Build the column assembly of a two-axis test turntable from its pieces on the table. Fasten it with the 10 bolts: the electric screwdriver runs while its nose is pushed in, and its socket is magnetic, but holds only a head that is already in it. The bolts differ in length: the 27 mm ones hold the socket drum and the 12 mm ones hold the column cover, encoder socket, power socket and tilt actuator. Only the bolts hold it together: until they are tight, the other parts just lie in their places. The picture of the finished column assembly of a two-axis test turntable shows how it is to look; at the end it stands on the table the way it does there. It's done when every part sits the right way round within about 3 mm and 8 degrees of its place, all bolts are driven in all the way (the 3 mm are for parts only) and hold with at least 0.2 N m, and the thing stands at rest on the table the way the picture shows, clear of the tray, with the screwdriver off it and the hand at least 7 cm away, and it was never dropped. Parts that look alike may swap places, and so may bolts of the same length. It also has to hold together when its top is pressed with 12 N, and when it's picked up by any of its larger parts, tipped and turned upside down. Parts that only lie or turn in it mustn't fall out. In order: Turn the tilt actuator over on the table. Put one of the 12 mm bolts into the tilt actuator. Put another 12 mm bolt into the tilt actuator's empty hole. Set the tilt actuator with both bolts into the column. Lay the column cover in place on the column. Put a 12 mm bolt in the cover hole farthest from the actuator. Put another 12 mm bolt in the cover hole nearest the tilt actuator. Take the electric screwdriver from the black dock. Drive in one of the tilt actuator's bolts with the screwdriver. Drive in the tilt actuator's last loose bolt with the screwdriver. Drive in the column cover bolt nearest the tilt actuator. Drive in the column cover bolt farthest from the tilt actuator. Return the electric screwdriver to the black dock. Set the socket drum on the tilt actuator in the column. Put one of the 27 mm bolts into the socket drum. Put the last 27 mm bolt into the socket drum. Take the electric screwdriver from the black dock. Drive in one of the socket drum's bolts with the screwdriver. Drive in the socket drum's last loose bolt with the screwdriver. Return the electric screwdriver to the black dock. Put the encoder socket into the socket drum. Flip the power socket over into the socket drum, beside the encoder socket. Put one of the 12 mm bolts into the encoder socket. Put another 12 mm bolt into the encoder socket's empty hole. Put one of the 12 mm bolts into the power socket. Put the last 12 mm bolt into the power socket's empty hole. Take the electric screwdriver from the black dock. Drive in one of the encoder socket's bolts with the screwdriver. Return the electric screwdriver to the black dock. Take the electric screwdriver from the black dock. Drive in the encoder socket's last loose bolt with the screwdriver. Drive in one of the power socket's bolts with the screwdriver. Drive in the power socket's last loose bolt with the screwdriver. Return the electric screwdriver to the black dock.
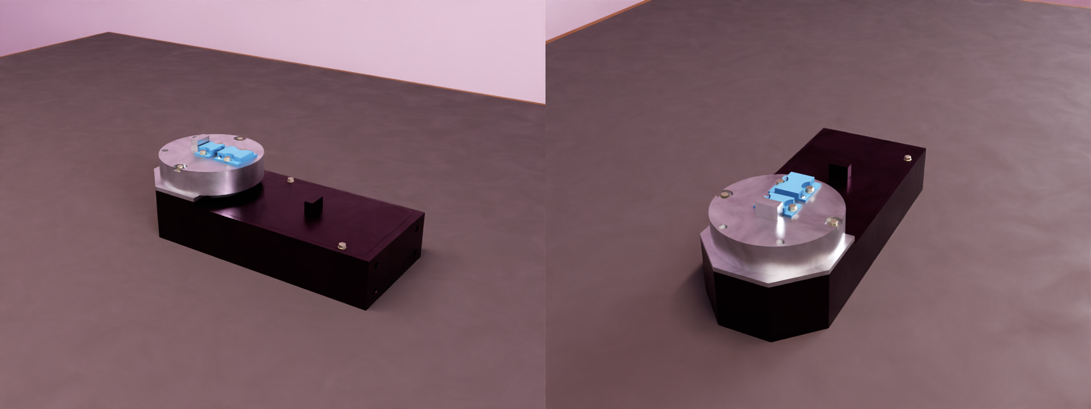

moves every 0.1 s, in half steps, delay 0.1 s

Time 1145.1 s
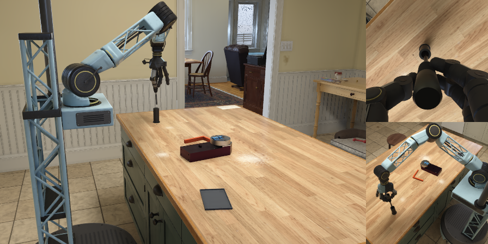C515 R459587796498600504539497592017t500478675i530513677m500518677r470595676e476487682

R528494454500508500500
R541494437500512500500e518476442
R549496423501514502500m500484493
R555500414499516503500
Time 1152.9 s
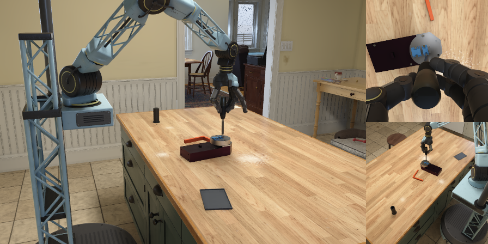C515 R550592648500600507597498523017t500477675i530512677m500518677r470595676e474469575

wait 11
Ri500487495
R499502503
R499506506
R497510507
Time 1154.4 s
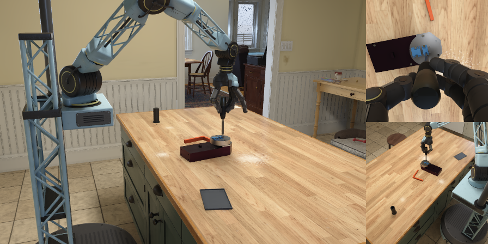C515 R550592648500600507597498523017t500477675i530512677m500518677r470595676e474469575

R497512507
R499510506
R499508503
hold
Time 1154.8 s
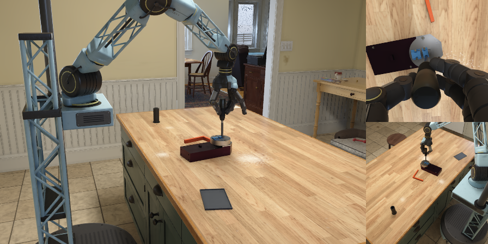C515 R550595650500600507597498523017t500477675i530512677m500518677r470595676e475470576

hold
hold
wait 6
R501498502
hold
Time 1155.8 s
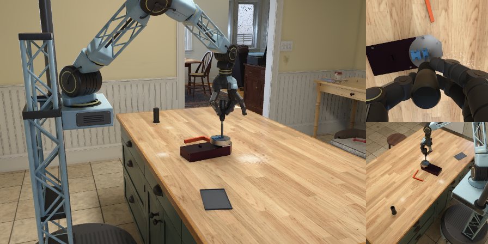C515 R550596650500600507597498523017t500477675i530512677m500518677r470595676e475470576

Rt500518493
R500498500
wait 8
R500500500
R500502500
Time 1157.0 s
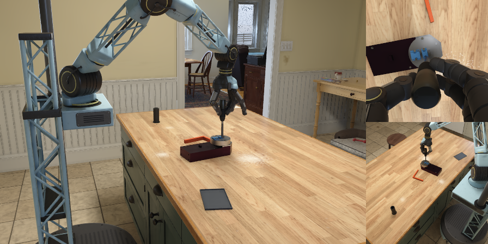C515 R550595650500600507597498523017t500477675i530512677m500518677r470595676e476470576

R501502502
R501504502
hold
R499504498
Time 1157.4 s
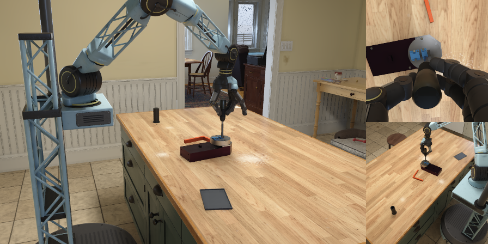C515 R550596650500600507597498523017t500478675i530512677m500518677r470595676e476471577

hold
hold
hold
hold
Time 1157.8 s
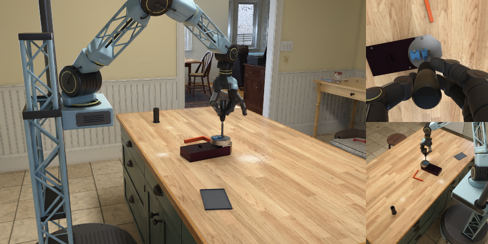C515 R550596650500600508597498523017t500478675i530512677m500518677r470595676e476471577

R499504498
hold
R499504498500502500500
hold
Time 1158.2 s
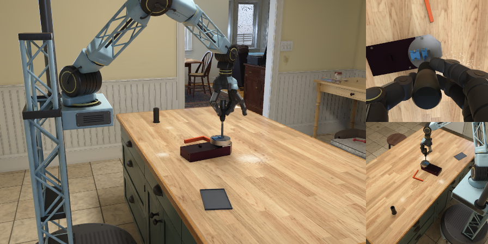C515 R550596650500600508597498523017t500478675i530512677m500518677r470595676e476471576

hold
hold
hold
hold
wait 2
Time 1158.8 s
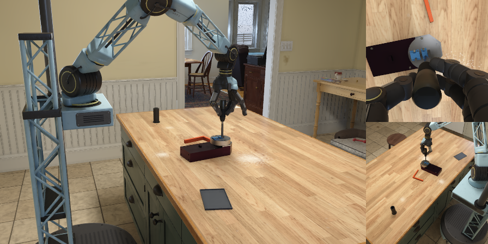C515 R550596650500600508597498523017t500478675i530512677m500518677r470595676e476470576

hold
hold
hold
R500506500
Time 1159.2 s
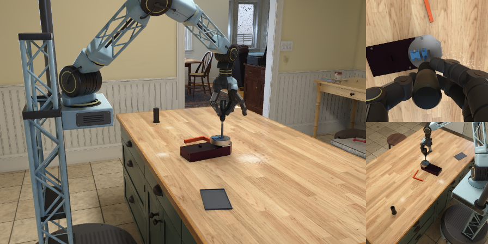C515 R550596650500600508597498523017t500478675i530512677m500518677r470595676e476470576

hold
R498506501
R498504501
hold
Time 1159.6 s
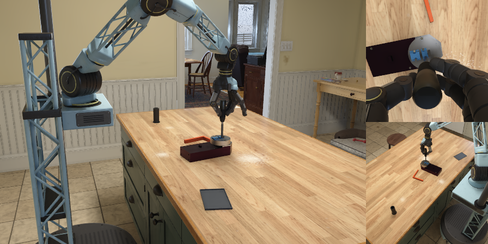C515 R550597650500600508597498523017t500478675i530512677m500518677r470595676e476471577

R500506500
R500506500
R500506500
R500506500
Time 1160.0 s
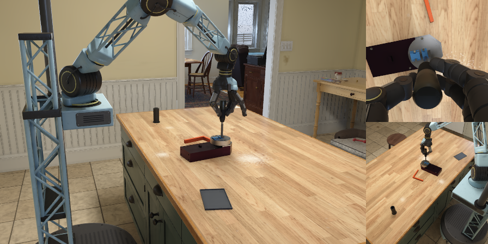C515 R550597650500600508597498523017t500478675i530512677m500518677r470595676e476471577

R500508500
hold
hold
hold
